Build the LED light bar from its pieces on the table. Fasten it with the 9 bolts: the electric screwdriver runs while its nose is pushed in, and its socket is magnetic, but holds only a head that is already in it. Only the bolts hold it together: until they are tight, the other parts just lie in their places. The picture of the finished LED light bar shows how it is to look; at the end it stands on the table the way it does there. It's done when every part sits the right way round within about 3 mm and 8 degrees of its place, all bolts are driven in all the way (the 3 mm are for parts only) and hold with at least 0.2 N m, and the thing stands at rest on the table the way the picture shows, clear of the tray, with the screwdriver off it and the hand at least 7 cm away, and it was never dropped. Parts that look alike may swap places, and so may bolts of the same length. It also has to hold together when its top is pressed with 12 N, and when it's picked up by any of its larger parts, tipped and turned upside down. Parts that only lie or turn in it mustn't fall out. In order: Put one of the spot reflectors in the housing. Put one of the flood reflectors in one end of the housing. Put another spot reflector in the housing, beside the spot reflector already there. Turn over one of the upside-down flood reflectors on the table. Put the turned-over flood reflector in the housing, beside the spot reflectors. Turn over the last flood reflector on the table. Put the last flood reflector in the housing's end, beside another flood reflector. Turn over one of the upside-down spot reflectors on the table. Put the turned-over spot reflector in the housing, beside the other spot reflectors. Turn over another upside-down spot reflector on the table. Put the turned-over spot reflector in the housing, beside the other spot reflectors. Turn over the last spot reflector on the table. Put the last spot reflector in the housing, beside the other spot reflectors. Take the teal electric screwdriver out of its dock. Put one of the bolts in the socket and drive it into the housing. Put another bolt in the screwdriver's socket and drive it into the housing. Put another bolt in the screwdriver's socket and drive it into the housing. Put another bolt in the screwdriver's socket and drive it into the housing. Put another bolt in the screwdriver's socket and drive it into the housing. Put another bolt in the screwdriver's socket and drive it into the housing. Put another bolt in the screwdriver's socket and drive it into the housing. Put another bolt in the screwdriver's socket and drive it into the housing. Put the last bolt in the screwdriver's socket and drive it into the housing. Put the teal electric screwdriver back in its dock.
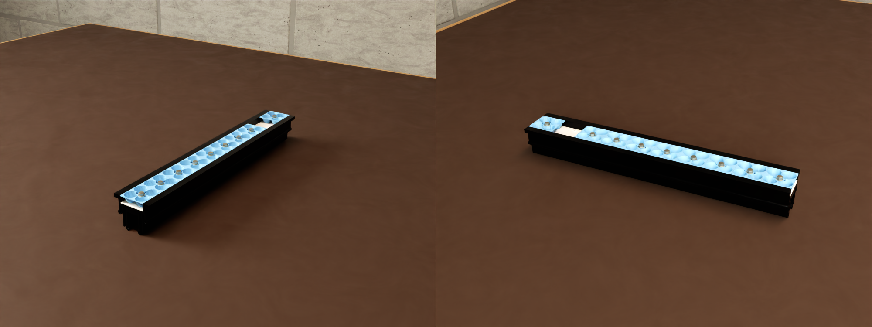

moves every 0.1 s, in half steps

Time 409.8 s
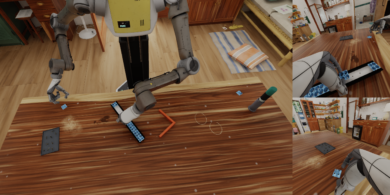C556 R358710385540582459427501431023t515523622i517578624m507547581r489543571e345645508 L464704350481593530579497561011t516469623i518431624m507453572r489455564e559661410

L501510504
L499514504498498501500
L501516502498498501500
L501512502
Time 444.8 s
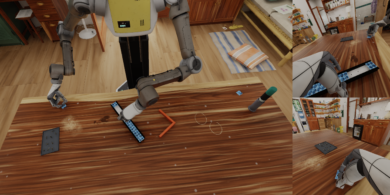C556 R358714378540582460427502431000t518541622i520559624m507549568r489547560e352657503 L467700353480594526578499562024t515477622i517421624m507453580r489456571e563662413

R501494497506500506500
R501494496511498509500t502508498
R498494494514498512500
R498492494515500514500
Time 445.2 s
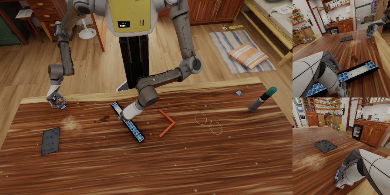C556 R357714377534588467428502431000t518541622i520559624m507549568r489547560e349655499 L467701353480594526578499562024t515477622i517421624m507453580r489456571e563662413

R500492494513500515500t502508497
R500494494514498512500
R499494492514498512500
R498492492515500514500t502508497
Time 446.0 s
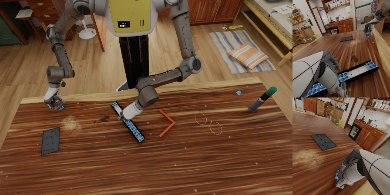C556 R355713375516598487428502431000t518541623i520559624m507549568r489547560e342653485 L467700353480594526578499562024t515477622i517421624m507453580r489456571e563662413

R498496494515500514500t503508497
R498494492513500515500t503508497
R498496492515500514500t503508497
R498494492515500514500t503508497
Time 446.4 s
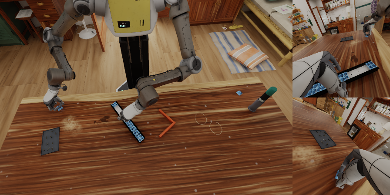C556 R354713373506600497428502431000t518541623i520559624m507549568r489547560e340652477 L467700353480594526578499562024t515477622i517421624m507453580r489456571e563662413

R498496492514498512500t503508497
R498496494514498512500t503508497
R498498494515500514500t503508497
R498496492515500514500t503508497
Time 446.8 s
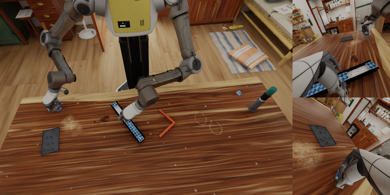C556 R353713372497600506428502431000t518541623i520559624m507549568r489547560e340652469 L467700353480594526578499562024t515477622i517421624m507453580r489456571e563662413

R498496492515500514500t503508497
R498498492515500514500t503508497
R499498492515500514500t503508497
R499498492514498512500t503508497
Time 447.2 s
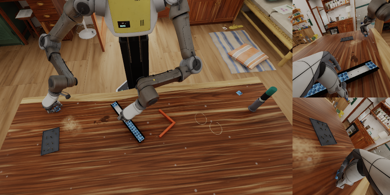C556 R352712371486597518428503431000t518541623i520559624m507549568r489547560e340653461 L467701353480594526578499562024t515477622i517421624m507453580r489456571e563662413

R498498494512498513500t503508497
R498498492513500515500t503508497
R498498492515500514500t503508497
R498498494515500514500t503508497
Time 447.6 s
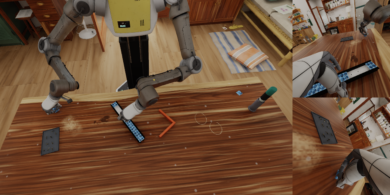C556 R350712369477593528428503431000t518541623i520559624m507549568r489547560e342654453 L467701353480594526578499562024t515477622i517421624m507453580r489456571e563662413

R498500494514500512500t503508497e506498460
R498500492514498512500t503508497
R498500492515498514500t503508497
R498500492513500515500t503508497
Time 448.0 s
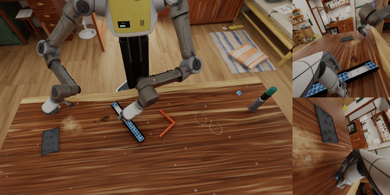C556 R349713368468587537428503431000t518541623i520559624m507549568r489547560e344654446 L467701353480594526578499562024t515477622i517421624m507453580r489456571e563662413

R498500492513500515500t504508497
R498500494514500512500t504508497
R498500494514500512500t504508497
R496500495515500514500t504508497
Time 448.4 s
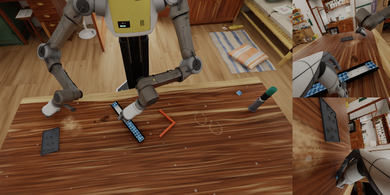C556 R348713367460579546428503431000t518541623i520559624m507549568r489547560e347655439 L467700353480594526578499562024t515477622i517421624m507453580r489456571e563662413

R498500492513498515500t504508497
R498502494512498513500t504508496
R498502494514500512500t504508496
R498498494515500514500t504508497
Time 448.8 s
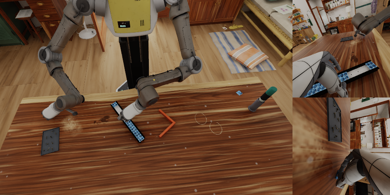C556 R347713366453571552428503431000t518541622i520559624m507549568r489547560e350656433 L467700353480594526578499562024t515477622i517421624m507453580r489456571e563662413

R498500494512498513500t504508497
R496504495510498512500t504508497
R497506497507500508500t504508497
R500508500504500505500t504508497
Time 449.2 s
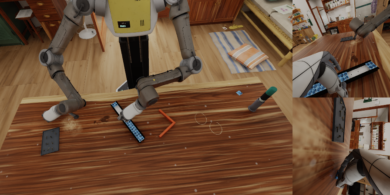C556 R345714364447562558428503431000t518541622i520559624m507549568r489547560e353656428 L467701353480594526578499562024t515477622i517421624m507453580r489456571e563662413

R501506502t504508497
R501502502t504508497
R501500504500500500500t504508497
Rt504509497
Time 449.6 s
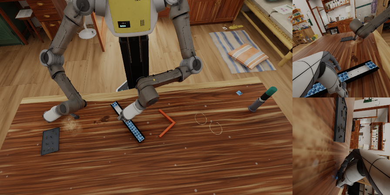C556 R345715364447562558428503431000t518541622i520559624m507549568r489547560e354657428 L467700353480594526578500562024t515477622i517421624m507453580r489456571e563662413

Rt504509497
Rt504508497
Rt504508496
R501500502t504508496
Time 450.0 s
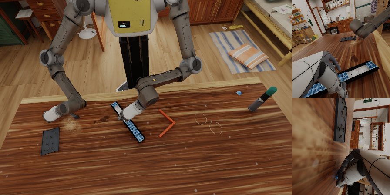C556 R345715364447562558428503431000t518541622i520559624m507549568r489547560e354657428 L467701353480594526578499562024t515477622i517421624m507453580r489456571e563662413

Rt504509496
R503500501t504509497
R504500501t504509497
R507500496t504509497
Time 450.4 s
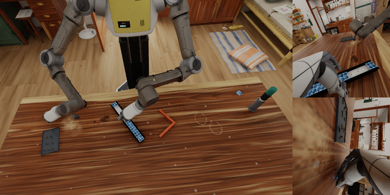C556 R346715364447562558428503431000t518541622i520559624m507549568r489547560e354657427 L467700353480594526578499562024t515477622i517421624m507453580r489456571e563662413

R508500493t504509497
R509498495t505509497
Rt505509496
Rt505509496
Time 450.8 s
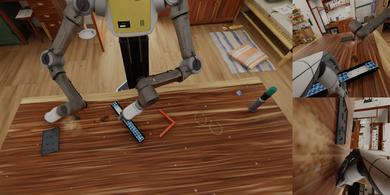C556 R347715363447562558428503431000t518541622i520559624m507549568r489547560e355657426 L467700352480594526578499562024t515477622i517421624m507453580r489456571e563662413

R501498502t505509496
Rt505509496
Rt505509497
Rt505509497
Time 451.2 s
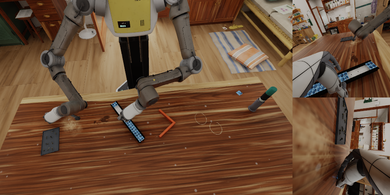C556 R347716363447562558428503431000t518541623i520559624m507549568r489547560e355657426 L467700353480594526578499562024t515477622i517421624m507453580r489456571e563662413

Rt505509497
Rt505509496
Rt505509496
Rt505509496
Rt505509496
Rt505509496
Rt505509496
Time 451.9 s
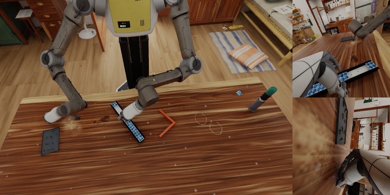C556 R347716363447562558428503431000t518541622i520559624m507549568r489547560e355657426 L467700353480594526578499562024t515477622i517421624m507453580r489456571e563662413

Rt505509497
Rt505509497
Rt505509496
Rt505509496
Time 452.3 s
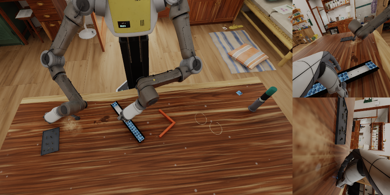C556 R347716363447562558428503431000t518541623i520559624m507549568r489547560e355657426 L467700353480594526578499562024t515477622i517421624m507453580r489456571e563662413

Rt505509496i501492496
Rt505509496
Rt505509496
Rt505509496
Rt505509496
Rt505509496
Rt505509496
Rt505509496
Rt505509496
Rt505509496
Rt505509496
Rt505509496
Rt505509496
Rt505509496
Rt505509496
Rt505509496
Rt505509496
Rt505509496
Rt505509496
Rt505509496
Rt505509496
Rt505509496
Rt505509496
Rt505509496
Rt505509496
Rt505509496
Rt505509496
Rt505509496
Rt505509496
Rt505509496
Rt503506497i500494497
R502496499t501502499i500498499
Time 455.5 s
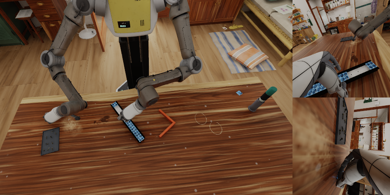C556 R347716363447562558428503431000t518541622i520559624m507549568r489547560e355657426 L467700353480594526578499562024t515477622i517421624m507453580r489456571e563662413

R506496498t500499500i500501500
R509496495
R510496493
R512494490t500498500i500502500m500499502r500499502
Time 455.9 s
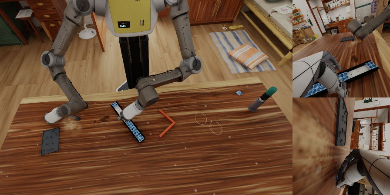C556 R348715361447562558428503431000t518541622i520560624m507549568r489547560e356658425 L467700353480594526578499562024t515477622i517421624m507453580r489456571e563662413

R515492487i499503500m500499506r500498505
R516484484t499495500i499506500r500499506
R515476487t500498500i499502500m500500507r500499506
R512460484499498498500t499496500i499504500m499500506r500499505e487470473
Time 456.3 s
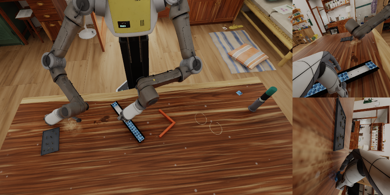C556 R351713358447562558428503431003t517537622i519564624m507547574r489545567e358658422 L467701352480594526578499562024t515477622i517421624m507453580r489456571e563662413

R505450482499496496500t500498500i500501500m499500506r500498504e453406446
R486448475498490492500t499495500i499505500m500500502r500499503e443390451
R468452464498484486500t500498500i500501500m500500502
R460468446498478480500t499496500i499504500
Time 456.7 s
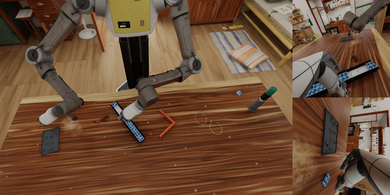C556 R349705353446564554432505427007t517534622i519567624m507547579r489543571e348640415 L467701352480594526578499562024t515477622i517421624m507453580r489456571e564662413

R452478429498474475500t500498500i500501500
R451486423495472472500t499495500i499505500
R451486423493472471500t499493500i499507500e482458495
R454488422493472471500t499491500i499509499
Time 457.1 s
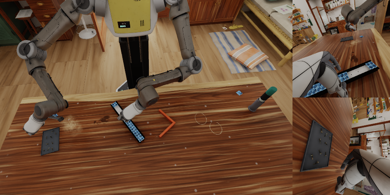C556 R338701336450575542451516414015t516529622i518572624m507547580r489544571e344632414 L467701352480594526578499562024t515477622i517421624m507453580r489456571e564662413

R456488420492474469500t499494500
R455492424492476467500
R455494432489478466500
R462494445487478466500
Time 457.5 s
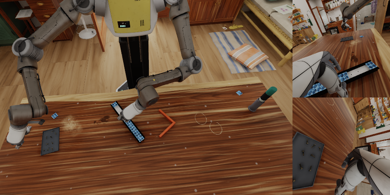C556 R329701319463587532471521407024t515523622i517579623m507547580r489544571e344627411 L467701352480594526578499562024t515477622i517421624m507453580r489456571e564662413

R468496460487478466500
R476498476487478466500
R482500489487478466500
R490502507488478468500
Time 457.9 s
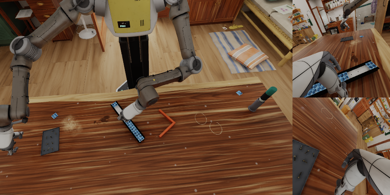C556 R325702312481596521491519402024t515523622i517579623m507547580r489544571e343625411 L467701353480594526578500562024t515477622i517421624m507453580r489456571e564662414

R497502524490478469500
R503502541493476471500
R508502552493474471500
R514500565495474470500
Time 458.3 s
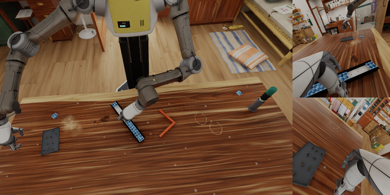C556 R325703317496599514509514401024t515523622i517579623m507547580r489544571e337623419 L467701353480594526578500562024t515477622i517421624m507453580r489456571e564662414

R521500573497472471500
R523500581498468473500
R527500586500468475500
R530498593502466474500e481496546
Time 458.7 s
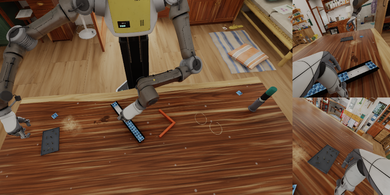C556 R330703334513598512534507406024t515523622i517579623m507547580r489544571e332622430 L467700353480594526578500562024t515477622i517421624m507453580r489456571e564662413

R530496600503466476500
R529498598503466478500
R527502592507466481500
R523514581507470483500
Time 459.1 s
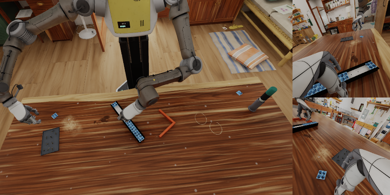C556 R336703353523596518557502418024t515523622i517579623m507547580r489544571e328620441 L467700353480594526578500562024t515477622i517421624m507453580r489456571e564662413

R519526565506476486500
R513532542503486491500
R507530523503494495500
R503516510
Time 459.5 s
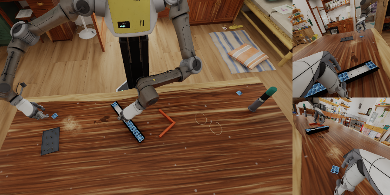C556 R339709362527594523566499425024t515523622i517579623m507547580r489544571e328625443 L467701352480594526578499562024t515477622i517421624m507453580r489456571e564662413

hold
hold
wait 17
R503498503
R510502499500496500500
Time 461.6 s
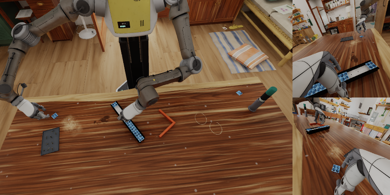C556 R339710363527593524566500425024t515523622i517579623m507547580r489544571e329625443 L467700353480594526578499562024t515477622i517421624m507453580r489456571e564662413

R519508494500490500500t500501500i500499500
R531514490501486502500t500503500i500498500m500500499
R537520490501484502500t500505499i500496499m500500497r500500497
R531520490500486500500t500501500i500499500m500500501r500500501
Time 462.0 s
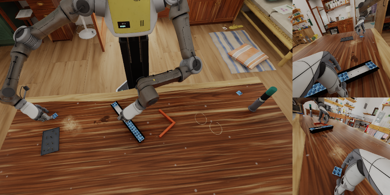C556 R344713361525593526572500431020t516525622i517577623m507547579r489544571e331629438 L467701352480594526578499562024t515477622i517421624m507453580r489456571e564662413

R521520493500490500500t500499500m500500501r500500501
R510514497i500502501
R505510503e507504489
hold
